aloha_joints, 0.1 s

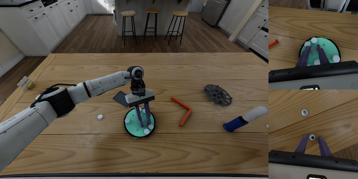R joints 122 123 -123 87 -106 70 0, 231 -709 30, 22 -13 -97, -50 -87 0, 41. L joints 63 5 -77 68 -84 94 -99, 353 -56 35, -53 -20 -82, -35 94 0, 32. Torso joints 341. Base. Head 0 50. Camera 147 0 545, 64 0 -77, 0 -100 0
[1.092, 0.085, -1.352, 1.185, -1.474, 1.634, -1.720, 0.25, 2.128, 2.146, -2.139, 1.523, -1.859, 1.216, -0.005, 0.32, 0.341, 0.000, 0.000, 0.000, -0.001, 0.873]

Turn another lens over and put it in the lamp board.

[1.092, 0.085, -1.352, 1.185, -1.474, 1.634, -1.720, 0.25, 2.135, 2.133, -2.155, 1.511, -1.856, 1.207, -0.001, 0.29, 0.341, 0.000, 0.000, 0.000, -0.001, 0.873]
